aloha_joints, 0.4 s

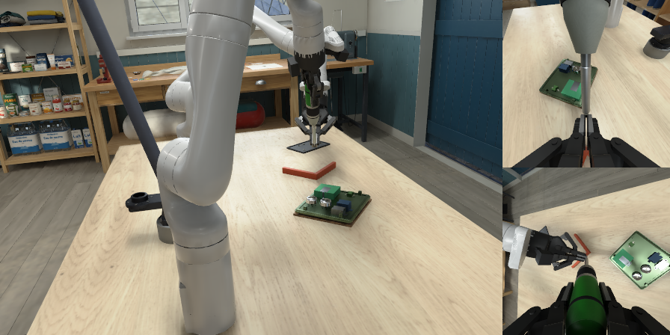R joints 30 18 -24 95 -2 41 -49, 388 110 1059, 17 44 -88, 4 -90 -44, 37. L joints -49 61 -69 104 14 56 92, 424 213 904, -23 -65 -72, -94 34 0, 2. Camera 71 -945 1265, 12 93 -34, 99 -16 -7
[-0.863, 1.065, -1.202, 1.818, 0.252, 0.980, 1.609, 0.02, 0.520, 0.317, -0.412, 1.660, -0.040, 0.719, -0.857, 0.43]

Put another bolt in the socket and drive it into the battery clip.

[-0.860, 1.060, -1.206, 1.815, 0.248, 0.984, 1.606, 0.00, 0.518, 0.315, -0.414, 1.661, -0.043, 0.718, -0.855, 0.33]
